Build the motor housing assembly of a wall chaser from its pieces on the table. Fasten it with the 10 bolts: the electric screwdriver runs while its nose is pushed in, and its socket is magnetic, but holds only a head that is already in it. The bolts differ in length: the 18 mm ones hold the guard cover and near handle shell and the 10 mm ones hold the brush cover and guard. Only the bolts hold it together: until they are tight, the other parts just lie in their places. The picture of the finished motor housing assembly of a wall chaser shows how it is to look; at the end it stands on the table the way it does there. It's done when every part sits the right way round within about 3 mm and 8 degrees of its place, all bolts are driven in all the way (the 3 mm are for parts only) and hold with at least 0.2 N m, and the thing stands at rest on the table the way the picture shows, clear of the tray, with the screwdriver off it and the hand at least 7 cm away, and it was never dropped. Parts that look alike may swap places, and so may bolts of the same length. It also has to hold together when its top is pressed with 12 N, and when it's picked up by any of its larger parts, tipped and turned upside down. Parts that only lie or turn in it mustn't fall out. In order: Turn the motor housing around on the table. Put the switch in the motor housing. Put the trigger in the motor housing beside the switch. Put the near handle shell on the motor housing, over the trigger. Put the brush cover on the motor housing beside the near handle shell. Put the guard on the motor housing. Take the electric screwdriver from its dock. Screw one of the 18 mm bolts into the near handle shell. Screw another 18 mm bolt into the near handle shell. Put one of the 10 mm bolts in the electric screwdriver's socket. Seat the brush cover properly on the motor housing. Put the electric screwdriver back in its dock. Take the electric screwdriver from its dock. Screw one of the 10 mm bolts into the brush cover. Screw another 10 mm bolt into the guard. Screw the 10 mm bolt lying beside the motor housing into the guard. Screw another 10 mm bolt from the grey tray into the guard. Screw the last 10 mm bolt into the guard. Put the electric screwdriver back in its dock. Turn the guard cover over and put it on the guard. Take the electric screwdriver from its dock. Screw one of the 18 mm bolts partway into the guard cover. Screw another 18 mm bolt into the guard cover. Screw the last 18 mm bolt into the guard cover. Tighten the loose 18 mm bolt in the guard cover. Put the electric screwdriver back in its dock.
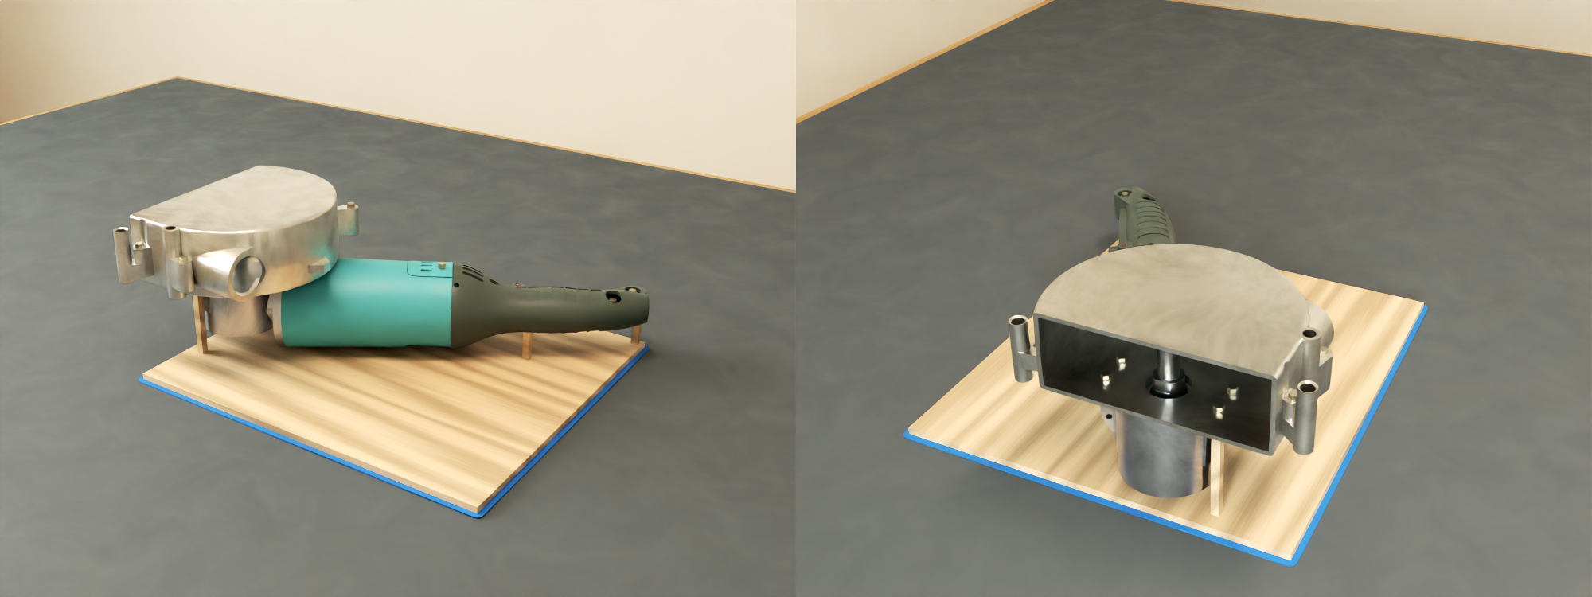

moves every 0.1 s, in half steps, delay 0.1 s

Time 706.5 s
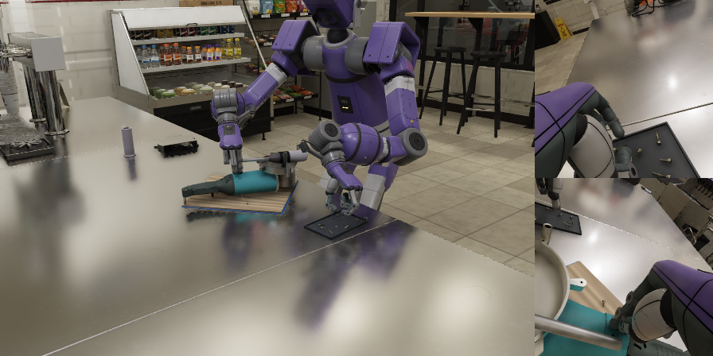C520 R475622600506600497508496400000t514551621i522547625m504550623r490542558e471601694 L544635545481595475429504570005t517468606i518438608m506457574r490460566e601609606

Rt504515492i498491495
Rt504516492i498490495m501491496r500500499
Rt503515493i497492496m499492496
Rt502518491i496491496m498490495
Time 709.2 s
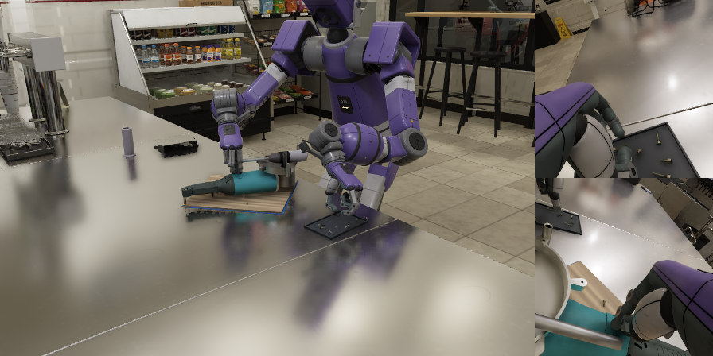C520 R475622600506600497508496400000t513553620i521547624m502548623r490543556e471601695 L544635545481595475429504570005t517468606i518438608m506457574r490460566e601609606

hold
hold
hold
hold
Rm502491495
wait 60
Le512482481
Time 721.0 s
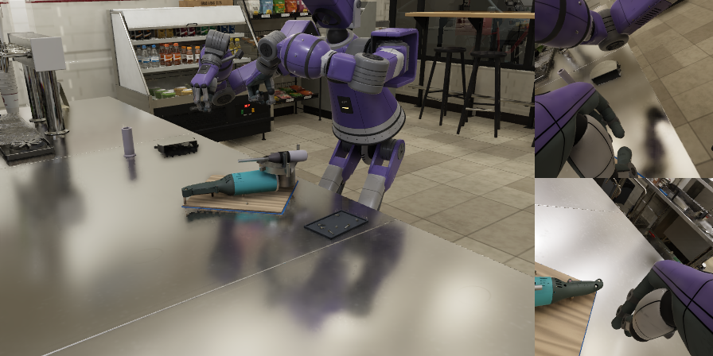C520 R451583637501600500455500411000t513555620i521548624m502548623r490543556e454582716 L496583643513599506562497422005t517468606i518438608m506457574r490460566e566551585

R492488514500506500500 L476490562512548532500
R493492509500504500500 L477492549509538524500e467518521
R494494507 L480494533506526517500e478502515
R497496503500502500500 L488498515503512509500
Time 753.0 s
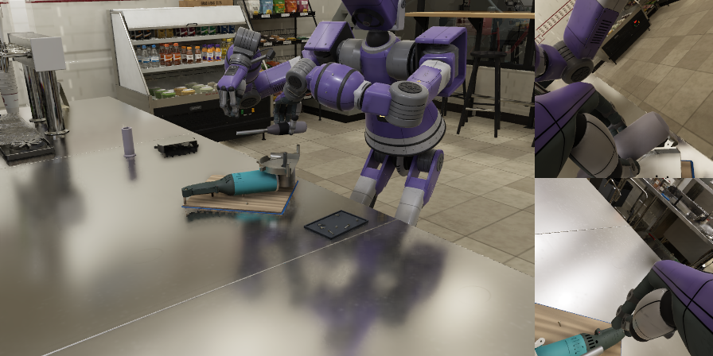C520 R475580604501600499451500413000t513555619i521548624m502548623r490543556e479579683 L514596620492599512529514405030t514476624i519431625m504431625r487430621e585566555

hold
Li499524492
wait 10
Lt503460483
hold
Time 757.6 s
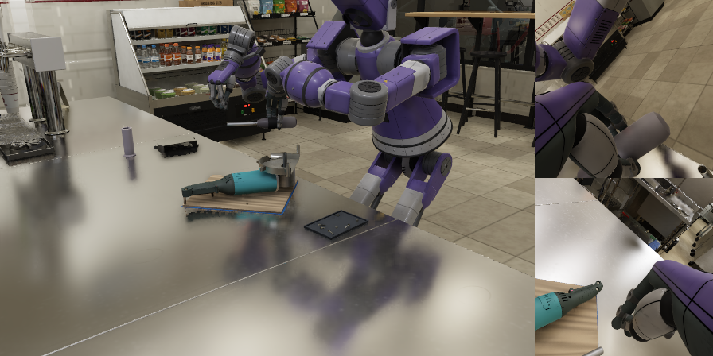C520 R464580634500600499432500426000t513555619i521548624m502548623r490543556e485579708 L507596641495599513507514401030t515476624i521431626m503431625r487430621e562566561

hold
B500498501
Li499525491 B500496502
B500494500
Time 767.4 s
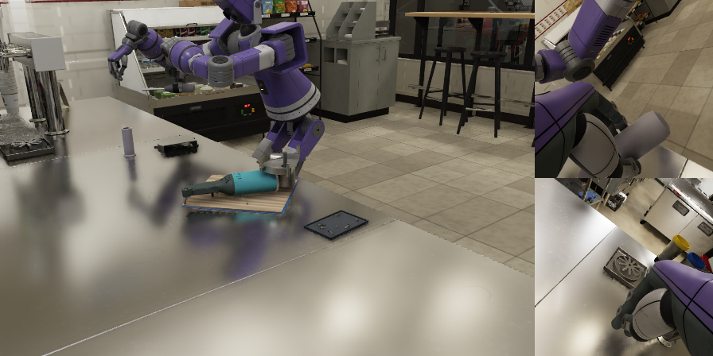C520 R339579789500600500419500441000t513555619i521548624m502548623r490543556e386575857 L405589782495599513505514401030t516476624i521431626m504431625r487431621e456563702

R500500500 L486406480512488491500e500460494
L475420462520478486500
L469446450527474481500
L469468445531472480500
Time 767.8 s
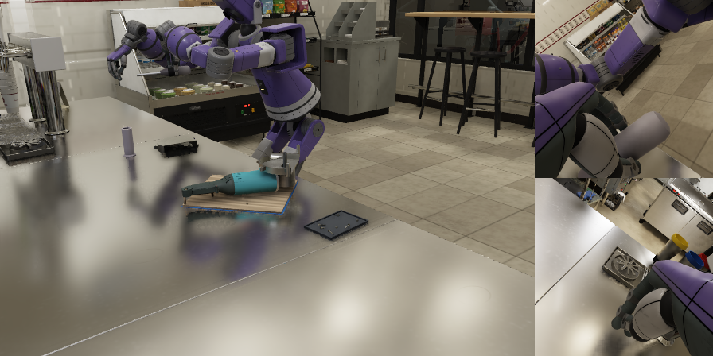C520 R339579789500600500419500441000t513555619i521548624m502548623r490543556e386575857 L401569775501596527520526406030t516476624i521431626m504431625r487431621e457557699

L470486447530472483500t502460483
L467494446530470483500e527526480
L467496446529470481500
L468494448529472481500
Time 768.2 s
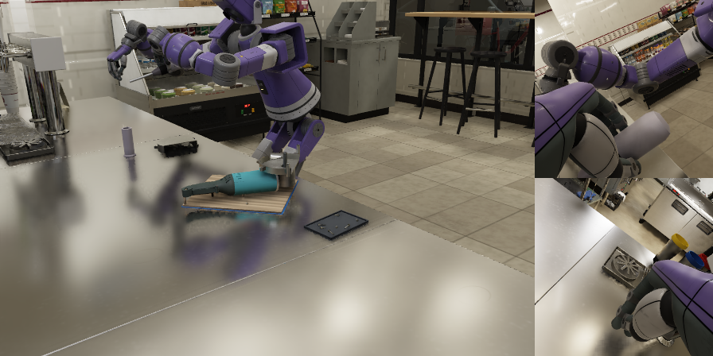C520 R339579789500600500419500441000t513555619i521548624m502548623r490543556e386575857 L394567764506587549545542421030t516476624i521431625m504431625r487431621e463563695

L471492449529472481500
L471494451529472481500
L471496449530472483500
L468498448530470483500e522518490
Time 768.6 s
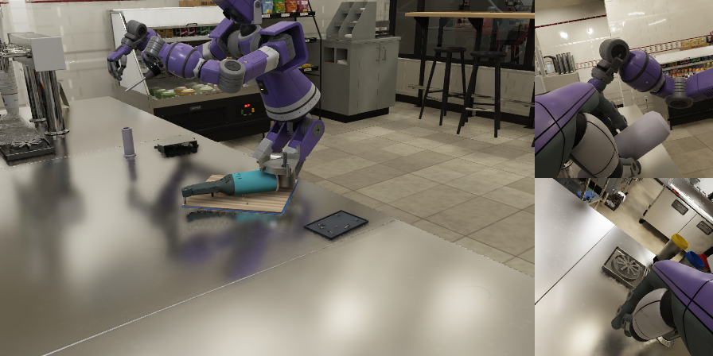C520 R339579789500600500419500441000t513555619i521548624m502548623r490543556e386575857 L387565754505572569566550443030t516476624i521431625m504431625r487431621e467568694

L471496449529470481500
L471496451529472481500
L472496453529472481500
L472498453529470481500
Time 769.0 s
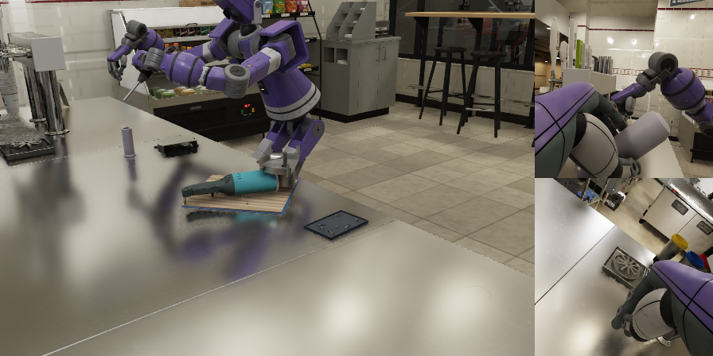C520 R339579789500600500419500441000t513555619i521548624m502548623r490543556e386575857 L381564744498555584582548470030t515476624i521431625m504431625r487431621e471572692

L471498451531470480500t502460483
L473496450529472481500
L473498450529472481500e519506489
L476498453530472483500
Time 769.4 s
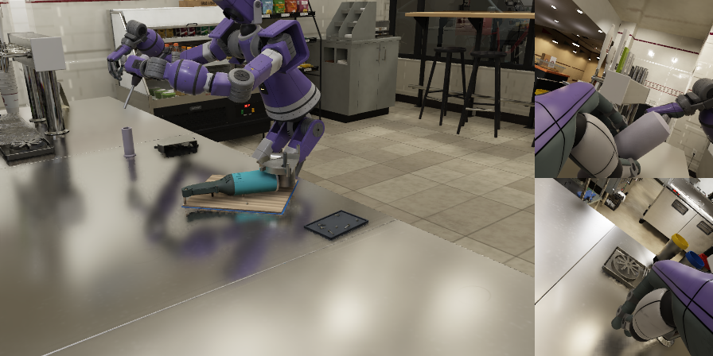C520 R339579789500600500419500441000t513555619i521548624m502548623r490543556e386575857 L374563733485535592592538500030t515476624i521431625m504431625r487431621e474575691

L476498453527470481500
L476494451527470481500
L474496452529472481500
L475498454529472481500
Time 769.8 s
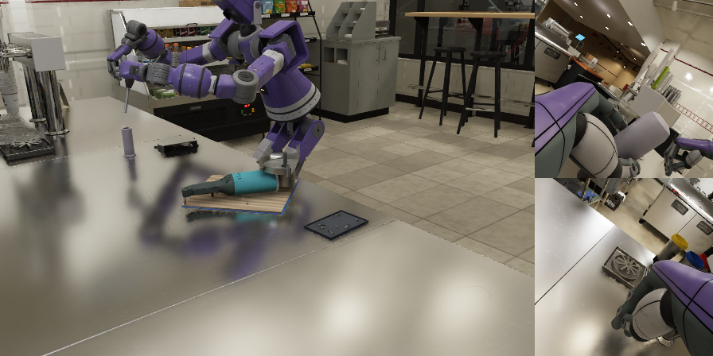C520 R339579789500600500419500441000t513555619i521548624m502548623r490543556e386575857 L368562722469518593594522527030t514476624i521431625m504431625r487430621e478575689

L473498455529472481500
L474500458528472483500
L483520472519480489500t504460483
L493538488509490495500
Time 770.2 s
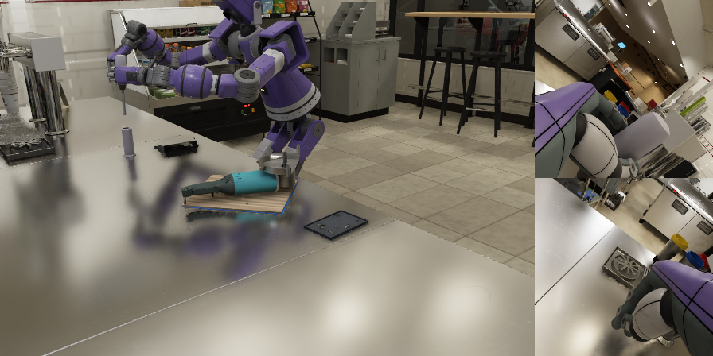C520 R339579789500600500419500441000t513555619i521548624m502548623r490543556e386575857 L362562714454505588589504546030t514476624i521432625m504431625r487430621e479574688

L498534494503496497500e503510503
hold
hold
hold
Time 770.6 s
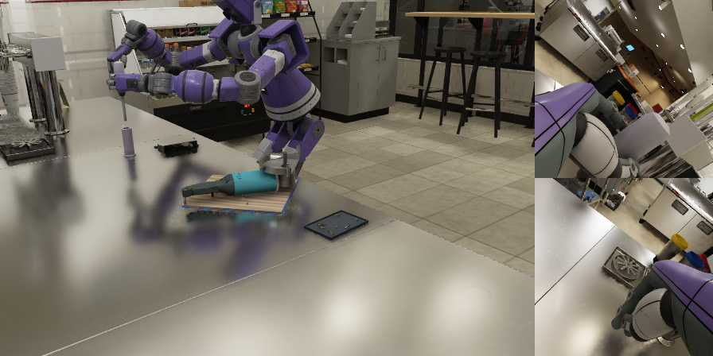C520 R339579789500600500419500441000t513555619i521548624m502548623r490543556e386575857 L362568712451504587587502549030t514476624i521431625m504431625r487430621e480576688

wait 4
Lt505460483
hold
hold
hold
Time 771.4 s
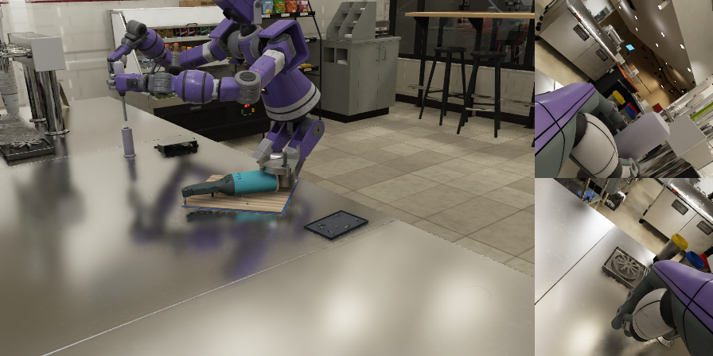C520 R339579789500600500419500441000t513555619i521548624m502548623r490543556e386575857 L362568712451504587587502549030t515476624i521431625m504431625r487430621e480576688

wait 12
Li499525490
hold
Lt505460483i498525491
Lm501512496
hold
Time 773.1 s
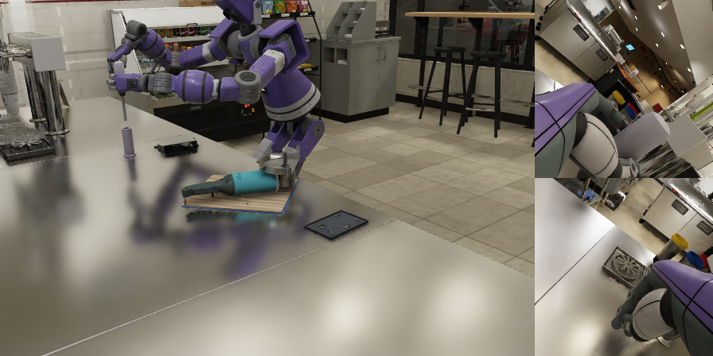C520 R339579789500600500419500441000t513555619i521548624m502548623r490543556e386575857 L362568712451504587587502549030t515476624i521432625m504431625r487431621e480576688

hold
hold
hold
hold
hold
hold
hold
hold
hold
Lt504460483
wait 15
Lt503460483
hold
hold
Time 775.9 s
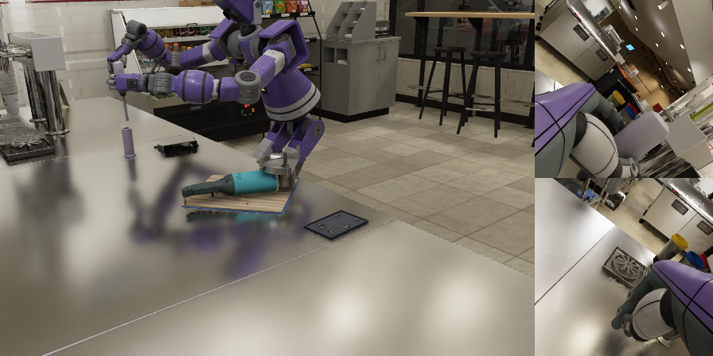C520 R339579789500600500419500441000t513555619i521548624m502548623r490543556e386575857 L362568712451504587587502549030t515476624i519431625m504431625r487431621e480576688

Li501525491
hold
L501508502
L499526503499500504500t504460483
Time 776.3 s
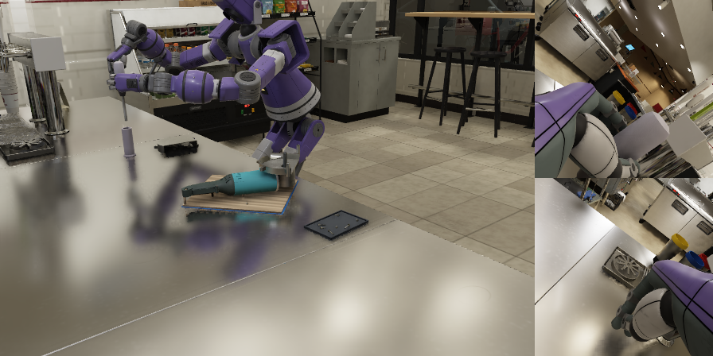C520 R339579789500600500419500441000t513555619i521548624m502548623r490543556e386575857 L362568712451504587587502549030t515476624i521432625m504431625r487431621e480576688

L497550503498500505500
L496570499
L497580499499500503500
L499576498
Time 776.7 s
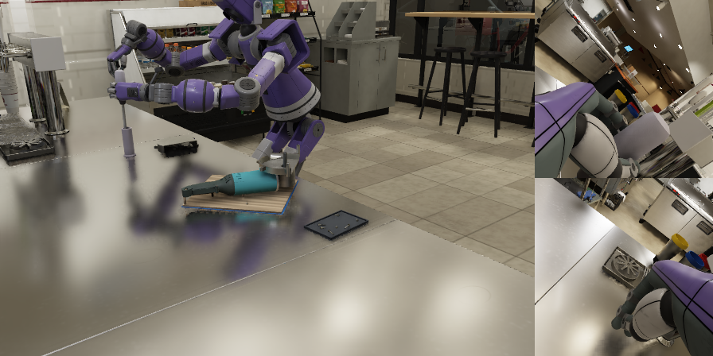C520 R339579789500600500419500441000t513555619i521548624m502548623r490543556e386575857 L361580712451504587587504549030t515476624i522432625m504431625r487431621e479587694

L500562500
L501542502
L501528502
L502522499e499504504
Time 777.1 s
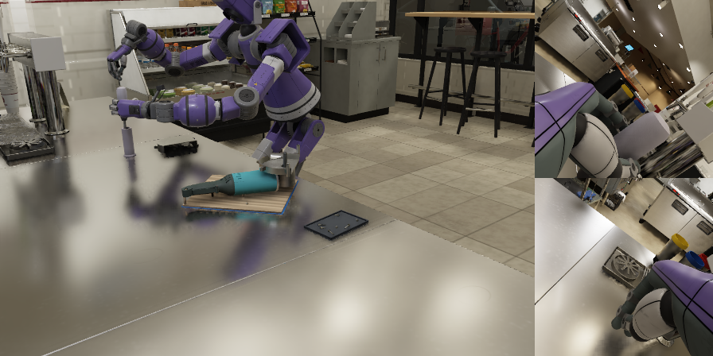C520 R339579789500600500419500441000t513555619i521548624m502548623r490543556e386575857 L361592713451503587587505548030t515476624i522432625m504431625r487431621e478593699

L503520501
L502518499
L501516502t505460483
hold
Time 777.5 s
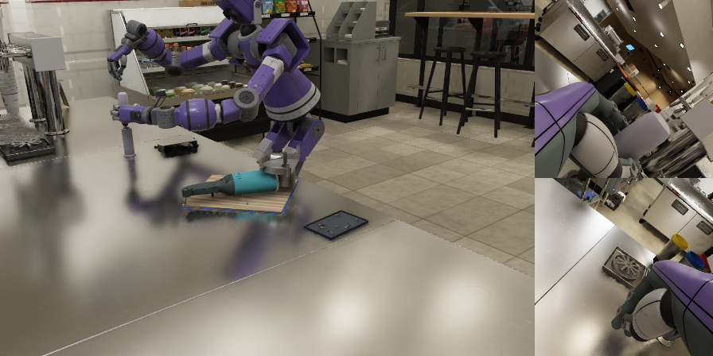C520 R339579789500600500419500441000t513555619i521548624m502548623r490543556e386575857 L362597712451503587587505549030t515476624i522432625m504431625r487431621e478594700

hold
hold
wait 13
L501500502
L501502504
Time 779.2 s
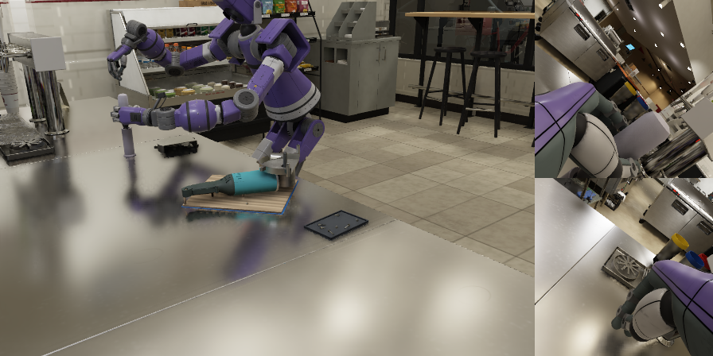C520 R339579789500600500419500441000t513555619i521548624m502548623r490543556e386575857 L362598713451503587587505549030t515476624i522432625m504431625r487431621e478594700

L501502504
L501502502
L501506502t505460483
L500508500
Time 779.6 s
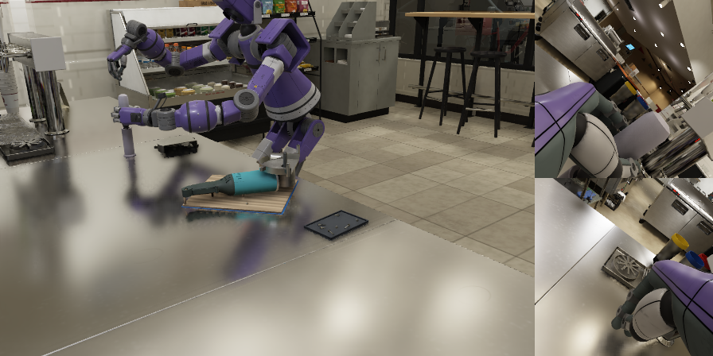C520 R339579789500600500419500441000t513555619i521548624m502548623r490543556e386575857 L362599713451503587587505549030t515476624i522432625m504431625r487431621e478595701

L500510500
L502508499
L502508499
L499506498
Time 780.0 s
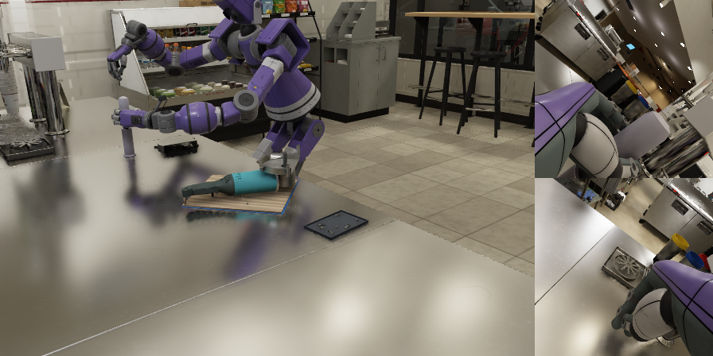C520 R339579789500600500419500441000t513555619i521548624m502548623r490543556e386575857 L362601713451503587587505549030t515476624i522432625m504431625r487431621e478596702

hold
hold
hold
hold
Lr501506499
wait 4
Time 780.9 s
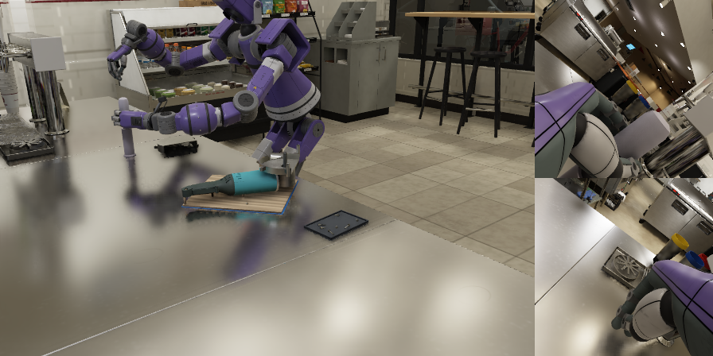C520 R339579789500600500419500441000t513555619i521548624m502548623r490543556e386575857 L362602713451503587587505549030t516476624i522431625m504431625r488431621e477596702

hold
Lt503460483
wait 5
L500502500t501476493i499514496m500506498r500504499
Lt500498500i500501500m500501500r500501500
Lt500501500i500499500m500499500r500499500
Lt500501500i500499500m500498500r500498500
Lt500501500i500498500m500498500r500498500
Lt500502500i500498500m500498500r500497500
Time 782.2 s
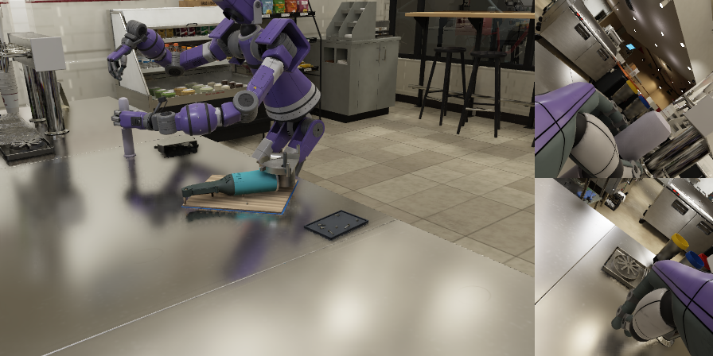C520 R339579789500600500419500441000t513555619i521548624m502548623r490543556e386575857 L362602713451503587587505549035t516479625i522429626m504429625r488429621e477596702

Lt499508499i500493500m500493500r500492500
Lt499511500i499488500m500487500r500487500
Lt499514500i499485500m500484500r500485500
Lt500510500i499489500m500488500r500489500
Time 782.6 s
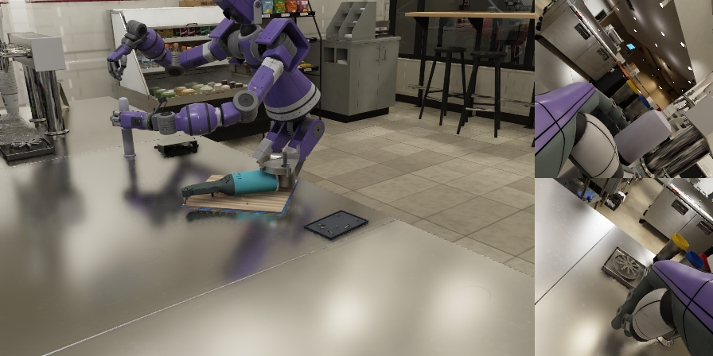C520 R339579789500600500419500441000t513555619i521548624m502548623r490543556e386575857 L362602713451504587587505549054t515488624i521419626m504419625r488418622e477596702

Lt500506500m500495500
hold
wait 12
L504500494
L513500478
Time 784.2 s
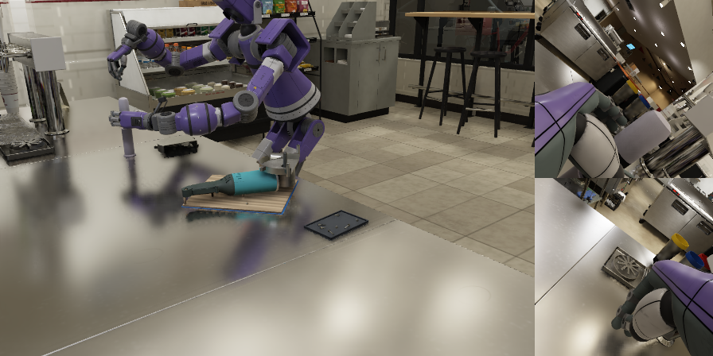C520 R339579789500600500419500441000t513555619i521548624m502548623r490543556e386575857 L362602713451504587587505549070t515496624i521411626m504411625r488410622e477596702

L525496457
L537490438
L537470438
L527438456
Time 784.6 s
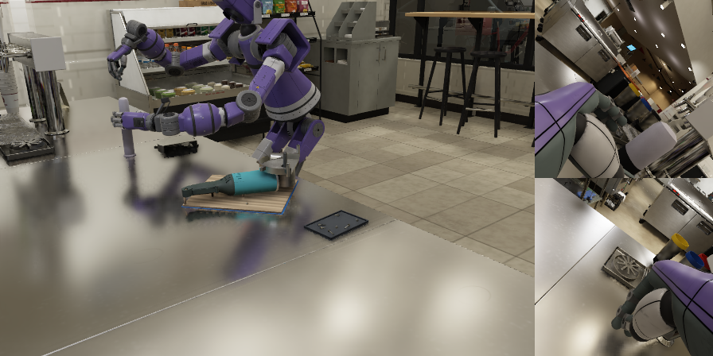C520 R339579789500600500419500441000t513555619i521548624m502548623r490543556e386575857 L368600703451504587587505549070t515496624i521411626m504411625r488410622e482594698

L512412481
L505404496
L502400499
L501404496
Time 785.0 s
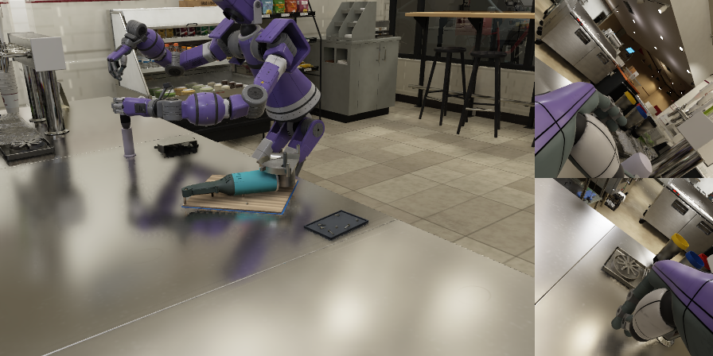C520 R339579789500600500419500441000t513555619i521548624m502548623r490543556e386575857 L371581699451504587587505549070t515496624i521411626m504411625r488410622e486586690

L500418494
L499434498
L501454502
L501478502
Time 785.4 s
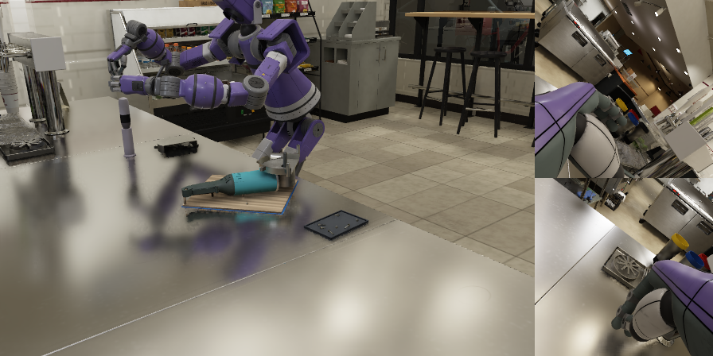C520 R339579789500600500419500441000t513555619i521548624m502548623r490543556e386575857 L371566698451503587587505548070t515496624i521411626m504411625r488410622e486580687

L500496500
hold
L500500500
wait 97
R503500490t505511494i499491496m503493496r500500501 L508500497495500498500
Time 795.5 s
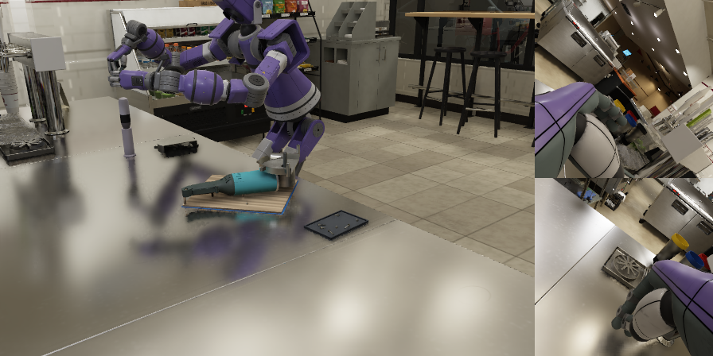C520 R339579789500600500419500441000t513555619i521548624m502548623r490543556e386575857 L371563698451503587587505548070t515496624i521411626m504411625r488410622e486578687

R507502472500496500500t503490503i502509502m504508501r500498504 L523504494484500491500
R515502448501492502500t503467506i503529503m502528503r500497507 L543508489473500484500e546454468
R521498424499488503500t500452506i504538501m501534502r500499505 L561512480462500478500
R526498407498486501500t500452507i502535502m501531503r500499506 L572512476452500475500
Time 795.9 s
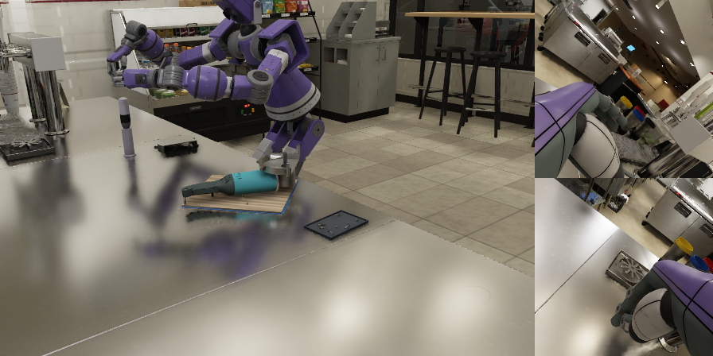C520 R341579781500600500422500438000t515547621i524560626m505562624r490541561e384576849 L377565697452520586588505548070t515496624i521411626m504411625r488410622e495570681

R527502400500486500500t500472500i499518498m501518499 L575514479449500472500
R531506399501486502500 L576514481449500472500
R533506398499486503500 L576514481447502471500
R534504400497486503500i500501500 L575516483447502471500
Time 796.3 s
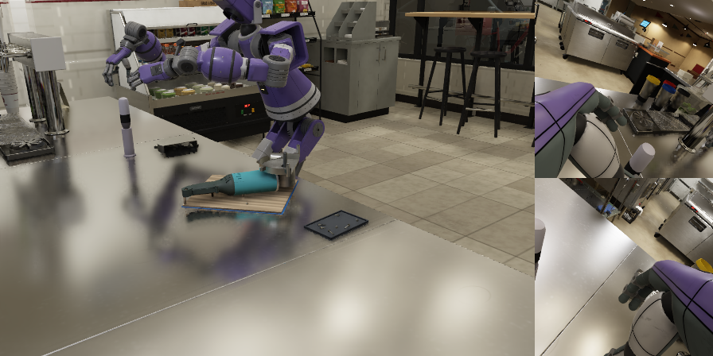C520 R346580762499600500428499431067t515506625i524588625m506588625r490540566e382576836 L392569692458554573588504547070t515496624i521411626m504411625r488410622e506559677

R534504402499486503500 L575514483449500472500
R534504400498486501500 L575514483449500472500
R533502398498484501500 L577514483448502470500e539464501
R531500404499486503500 L574518486451502471500
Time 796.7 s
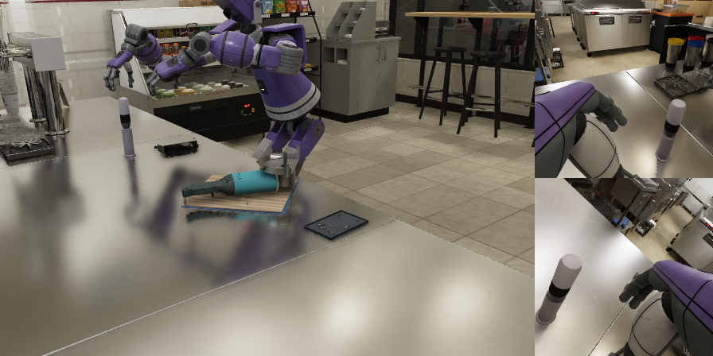C520 R354581740498600499436498423070t515504624i524589625m506589625r490540566e383575819 L409574688474586545589503545070t515496624i521411626m504411625r488410622e517551676

R529498406499486503500 L572522488449502472500
R527494418496488501500 L565522491455500476500
R521496435498490501500 L553518493465500481500
R512498457498494501500e509484471 L537510495477502485500
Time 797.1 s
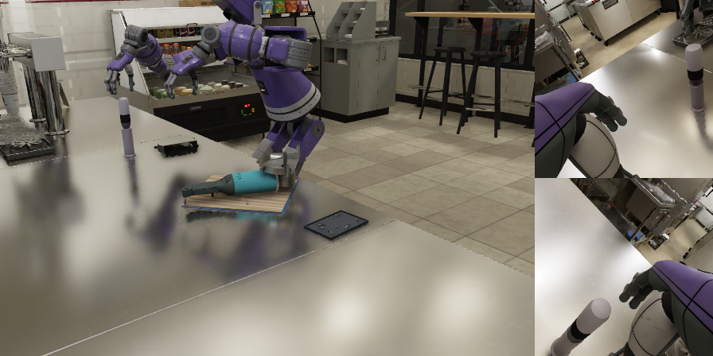C520 R361580718498600498445497416070t515504624i524589625m506589625r490540566e387571801 L427579683495600508589501545070t515496624i521411626m504411625r488410622e525546677

R506500481
L503502501497500497500
hold
hold
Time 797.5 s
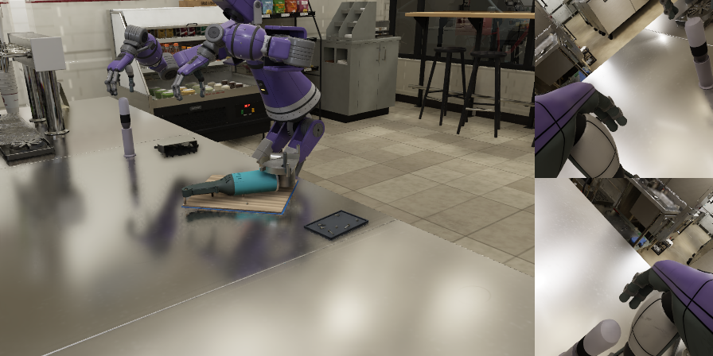C520 R362580714498600497447497415070t515504624i524589625m506589625r490540566e388570800 L431580683500600501590500544070t515496624i521411626m504411625r488410622e525546677

hold
hold
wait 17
R500504500
R500522500
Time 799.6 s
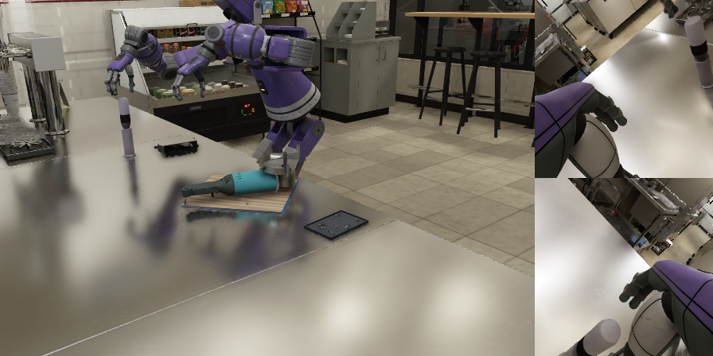C520 R362580714498600497447496416070t515504624i524589625m506589625r490540566e388571800 L431580683500600501590500544070t515496624i521411626m504411625r488410622e525546677

R497542499
R497560497500498500500
R496570499
R497568499
